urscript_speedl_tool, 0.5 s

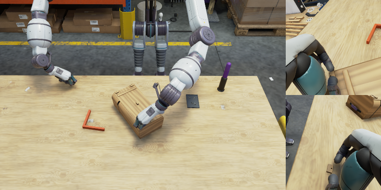R -500 1241 1265, 3 98 21, 95 3 -31, 17, tips 24 33 133, 25 85 135, 9 55 93. L 10 1134 842, -12 97 19, 76 -3 65, 5, tips 24 -39 133, 27 -74 136, 8 -54 91. Base. Camera 1260, 1 73 68, 100 -1 0

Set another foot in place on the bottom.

speedl(in_tool([0.000, 0.000, 0.000, 0.00, 0.00, 0.00]), a=5) # right
rq_move(219) # right
set_thumb([0.000, 0.000, 0.000]) # right
set_index([0.000, 0.000, 0.000]) # right
set_middle([0.000, 0.000, 0.000]) # right
speedl(in_tool([-0.003, 0.000, 0.023, -0.03, -0.02, 0.01]), a=5) # left
rq_move(249) # left
set_thumb([0.000, 0.000, 0.000]) # left
set_index([0.000, 0.000, 0.000]) # left
set_middle([0.000, 0.000, 0.000]) # left
set_base([0.000, 0.000, 0.000])
